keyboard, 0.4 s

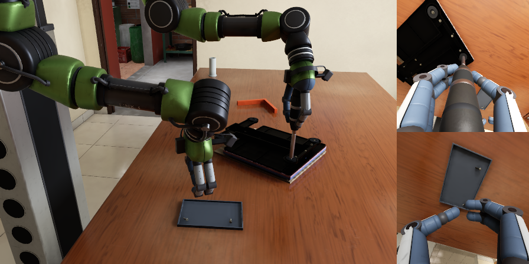R -7 430 616, 0 100 0, 32 0 -95, 10, tips 0 -14 129, 12 13 130, -12 13 131. L 249 341 798, -1 100 0, 15 1 -99, 19, tips 0 21 145, 12 -16 146, -12 -14 145. Base. Camera 511, -1 42 91, 100 2 0

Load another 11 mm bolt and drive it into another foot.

L> a1 w2 x15 index 0 1 -1 middle 0 0 1
